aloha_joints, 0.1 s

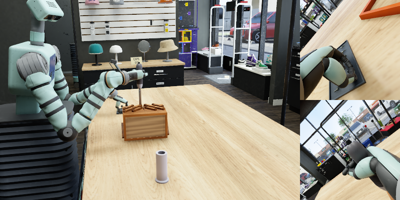R joints 27 12 -2 124 41 -59 101, 553 -108 296, 46 89 -2, 89 -46 1, 0, tips 11 45 99, 17 27 97, 5 35 64. L joints 15 14 -15 117 33 -100 57, 462 171 0, 0 -5 -100, -100 -2 0, 0, tips 15 -33 90, 16 -44 92, 6 -37 59. Torso joints 210. Base. Camera 354 -1507 543, 16 95 -27, 99 -17 -3
[0.259, 0.248, -0.262, 2.046, 0.576, -1.739, 0.993, 0.00, 0.015, -0.033, 0.090, 0.016, -0.044, 0.092, 0.006, -0.037, 0.059, 0.479, 0.202, -0.036, 2.172, 0.708, -1.031, 1.755, 0.00, 0.011, 0.045, 0.099, 0.017, 0.027, 0.097, 0.005, 0.035, 0.064, 0.210, 0.000, 0.000, 0.000]

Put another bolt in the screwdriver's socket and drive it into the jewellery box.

[0.260, 0.248, -0.262, 2.043, 0.576, -1.738, 0.993, 0.00, 0.015, -0.035, 0.089, 0.016, -0.043, 0.091, 0.006, -0.037, 0.059, 0.473, 0.200, -0.038, 2.166, 0.708, -1.008, 1.744, 0.00, 0.019, 0.059, 0.092, 0.019, 0.016, 0.089, 0.005, 0.036, 0.062, 0.210, 0.000, 0.000, 0.000]
